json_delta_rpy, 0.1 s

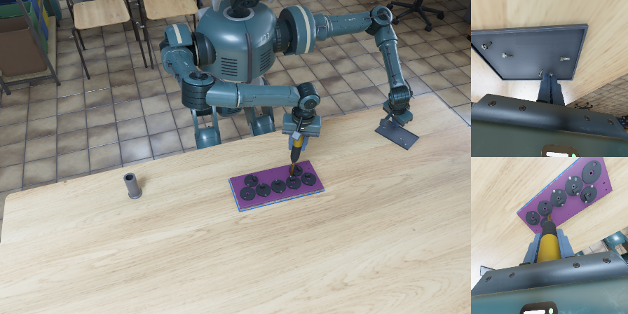R 421 74 188, 0 1 -100, -42 -91 -1, 30. L 300 601 18, -12 39 -91, -98 -19 5, 2. Base. Camera 1074 -352 1031, -61 20 -77, 31 95 1

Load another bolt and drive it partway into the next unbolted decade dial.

{"right": {"grip": 0.00}, "left": {"grip": 0.00}}
